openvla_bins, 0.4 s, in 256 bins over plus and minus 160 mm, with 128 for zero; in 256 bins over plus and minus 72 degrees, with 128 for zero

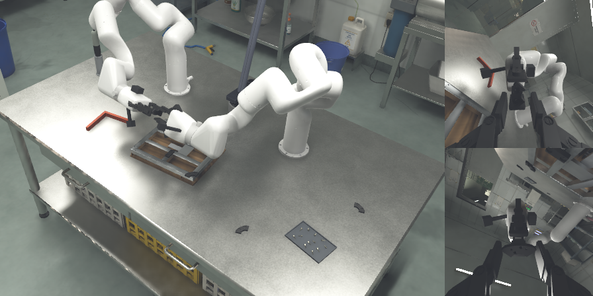R -264 -142 1714, 78 43 -46, 53 -7 84, 53. L -222 -120 1688, -76 -46 46, 36 -88 -31, 37. Camera 1989, 3 -75 -66

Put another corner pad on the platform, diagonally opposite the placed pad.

128 128 128 128 128 128 127 122 124 132 128 128 128 105
